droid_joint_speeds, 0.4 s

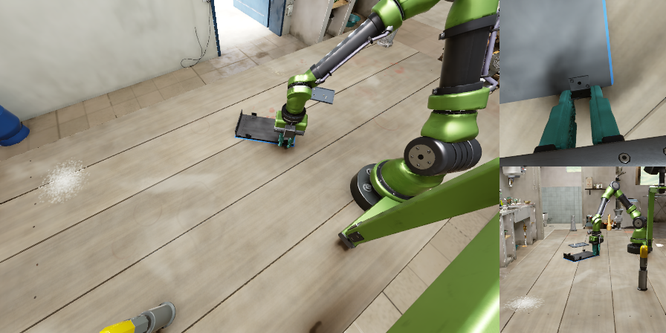R joints 24 36 56 125 -60 50 -85, 310 132 25, 1 -1 -100, -70 -72 0, 20. Camera 37 463 531, 43 -28 -85, -55 -84 0

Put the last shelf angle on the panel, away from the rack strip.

[0.00, 0.00, 0.00, 0.00, 0.00, 0.00, 0.00, 0.63]
